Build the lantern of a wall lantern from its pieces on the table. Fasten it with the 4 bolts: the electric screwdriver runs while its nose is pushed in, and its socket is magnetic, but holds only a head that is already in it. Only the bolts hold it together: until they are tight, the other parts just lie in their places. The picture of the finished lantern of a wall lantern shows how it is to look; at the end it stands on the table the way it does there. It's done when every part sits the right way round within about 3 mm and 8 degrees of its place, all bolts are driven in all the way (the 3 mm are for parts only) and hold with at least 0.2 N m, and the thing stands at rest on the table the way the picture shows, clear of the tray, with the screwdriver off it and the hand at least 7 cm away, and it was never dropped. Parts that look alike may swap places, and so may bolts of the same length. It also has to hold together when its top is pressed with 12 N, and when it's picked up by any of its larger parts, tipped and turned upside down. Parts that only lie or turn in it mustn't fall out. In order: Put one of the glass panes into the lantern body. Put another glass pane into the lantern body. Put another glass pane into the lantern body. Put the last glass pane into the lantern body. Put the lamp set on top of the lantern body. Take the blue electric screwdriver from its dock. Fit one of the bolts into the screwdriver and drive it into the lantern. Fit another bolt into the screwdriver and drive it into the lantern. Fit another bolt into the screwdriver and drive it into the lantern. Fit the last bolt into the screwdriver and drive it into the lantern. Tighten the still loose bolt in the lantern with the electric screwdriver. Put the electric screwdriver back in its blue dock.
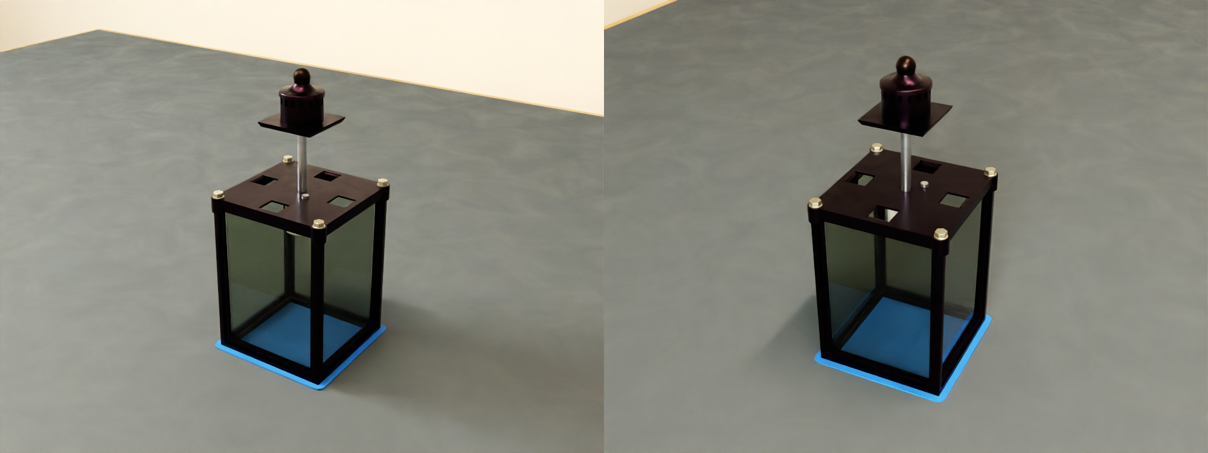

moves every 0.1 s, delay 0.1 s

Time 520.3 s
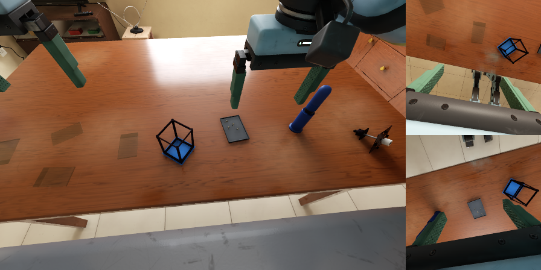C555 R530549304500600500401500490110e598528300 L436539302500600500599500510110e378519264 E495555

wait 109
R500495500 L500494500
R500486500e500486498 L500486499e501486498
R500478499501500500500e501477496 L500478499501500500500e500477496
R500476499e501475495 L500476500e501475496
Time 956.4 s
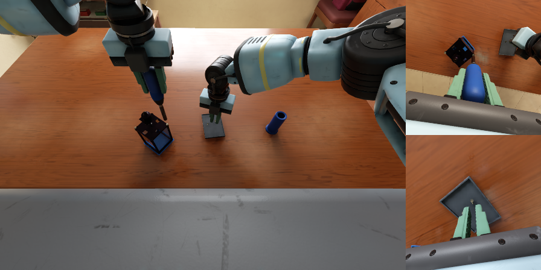C559 R512626340498600493596500471011e568533305 L472568322500600499600500501031e401517292 E500560

hold
hold
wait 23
R500502500
R500504500
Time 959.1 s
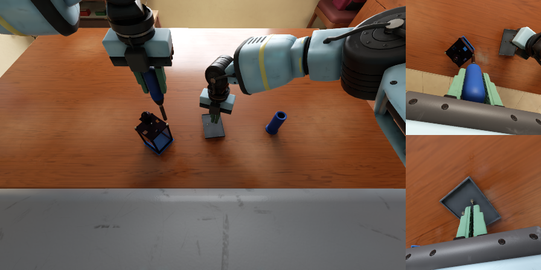C559 R512626340498600493596500471004e568533305 L472568322500600499600500501031e401517292 E500560

R500506500
R500505500
R500504499
R500503499
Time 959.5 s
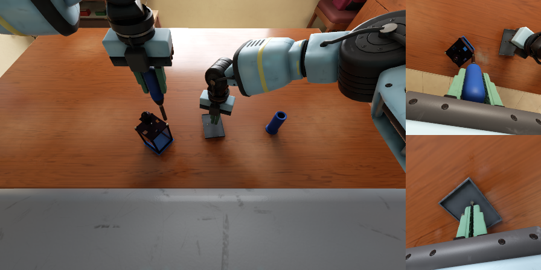C559 R512628340498600493596500471004e567535305 L472568322500600499600500501031e401517292 E500560

R500503499
R500503499
hold
R500502500
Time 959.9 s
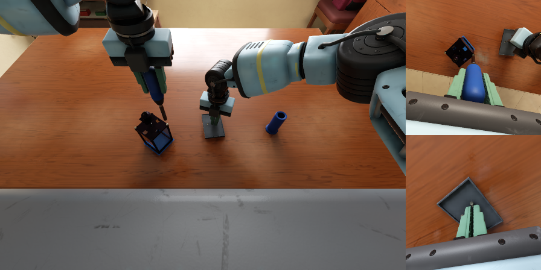C559 R512629340498600493596500471004e567536305 L472568322500600499600500501031e401517292 E500560

R500502500
R500502500
hold
R500500500
hold
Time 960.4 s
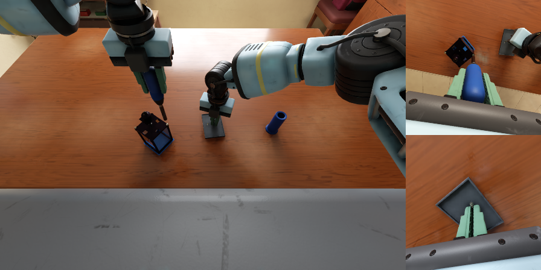C559 R512630340498600493596500471004e567536305 L472568322500600499600500501031e401517292 E500560

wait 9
R500500501500501500495
R500501501
hold
hold
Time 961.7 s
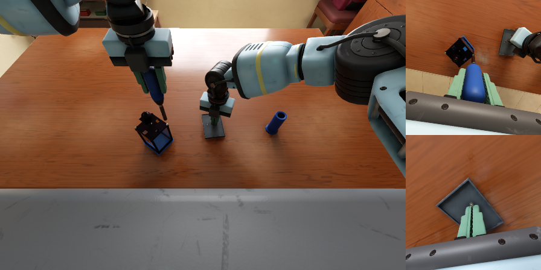C559 R512630340498600493595500470002e567536305 L472568322500600499600500501031e401517292 E500560

hold
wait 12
R500500500
R500493500
R500486498500497502500
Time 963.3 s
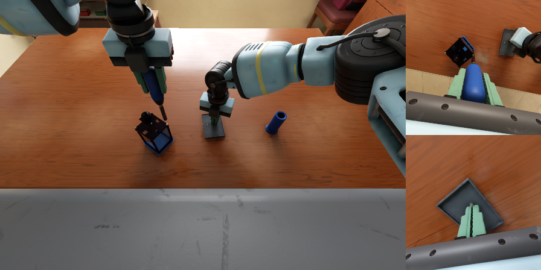C559 R512630340498600493595500470002e567536305 L472568322500600499600500501031e401517292 E500560

R499482495501488506500
R498484490502478511500
R497489489505470515500
R497496488507466516500
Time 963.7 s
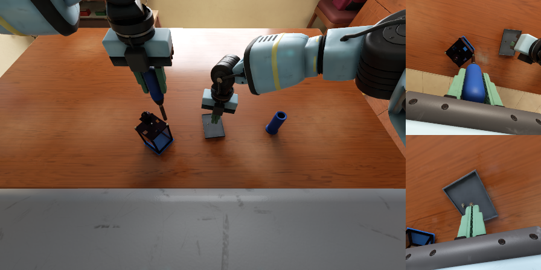C559 R511623337488599494599512493002e574532304 L472568322500600499600500501031e401517292 E500560

R497498488509465517500
R496497488510466517500
R496497487512466517500
R496497487515467516500 L501499500500500499500
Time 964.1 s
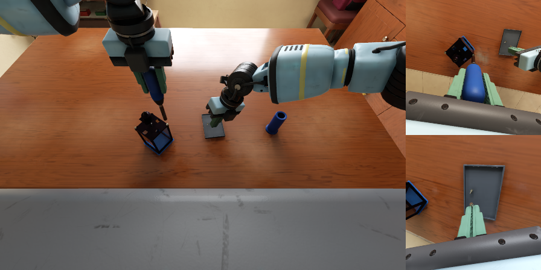C559 R509622332466594496583532545002e588536301 L472568322500600499600500501031e401517292 E500560

R497498488517468516500e528514488 L505498499500500493500
R498498488518469516500 L511499498500500486500
R497497487520470516500 L520509498500500481500
R496496487522471516500 L528518499500500479500
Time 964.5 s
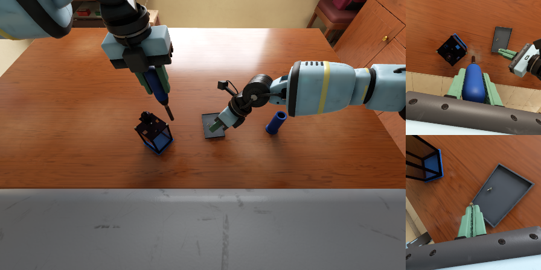C559 R508620326446584498544531585002e600543296 L475568321514599500599486501031e398519291 E500560

R497497488522474514500 L529525499499500482500
R498498490520478512500 L525526500499500486500
R499498492515484510500 L519522500500500490500e499518501
R499499495510490507500 L513515500500500493500
